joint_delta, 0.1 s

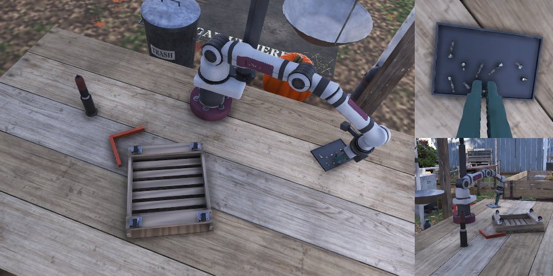R joints -76 74 38 -14 89 0, 78 534 26, -22 -7 -97, -71 69 12, 6. Camera 806 200 986, -54 -13 -83, -33 94 7

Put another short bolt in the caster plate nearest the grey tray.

R501486513499503498494
